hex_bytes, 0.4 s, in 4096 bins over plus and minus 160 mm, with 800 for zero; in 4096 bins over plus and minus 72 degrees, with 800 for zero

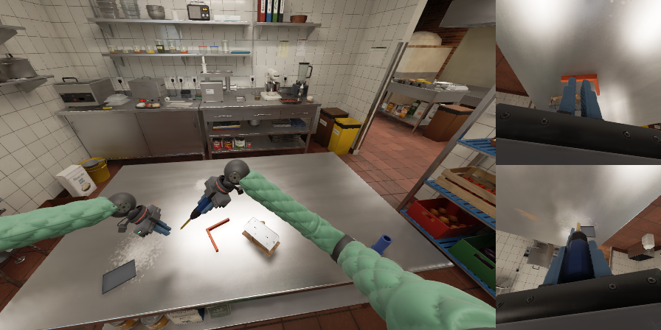R -172 504 430, -65 75 -8, 48 32 -82, 32. L -338 632 407, 51 86 7, -12 -1 99, 9. Camera 1534, 0 58 82, 100 0 0

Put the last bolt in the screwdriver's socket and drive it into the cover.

B4799D52A73A95C802CDA4898756D18149318BBE99
